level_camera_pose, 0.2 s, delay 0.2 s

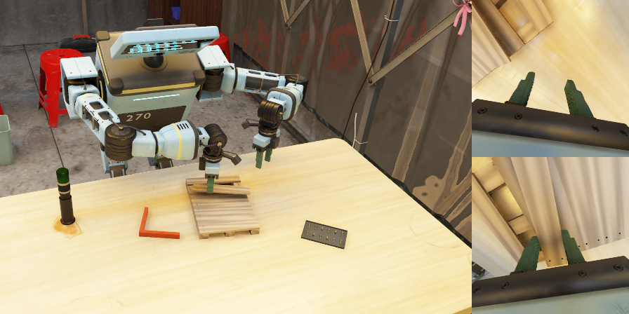R 2 1083 1497, -1 100 4, 4 4 -100, 38. L 190 1027 1594, 0 100 -1, 57 1 82, 52. Base. Camera 1150, 5 54 84, 100 -9 0
R500771624499600504504504400038 L547757649500600499557501582052 B500500500

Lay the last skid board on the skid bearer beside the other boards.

R495773636499600505522505403028
